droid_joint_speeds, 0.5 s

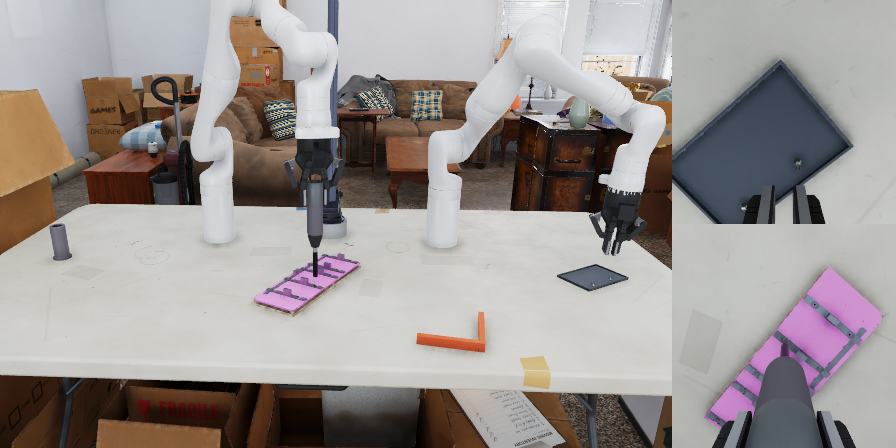R joints 44 25 2 86 -2 69 -29, 406 -12 243, -1 0 -100, 20 -98 0, 38. L joints -22 48 62 103 -48 62 -68, 295 711 93, -1 -4 -100, 17 98 -4, 10. Camera 1581 92 585, -94 -4 -33, -5 100 0

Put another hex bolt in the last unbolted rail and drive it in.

[0.00, 0.00, 0.00, 0.00, 0.00, 0.00, 0.00, 0.67, -0.01, 0.03, 0.00, 0.00, -0.03, -0.02, -0.06, 0.88]
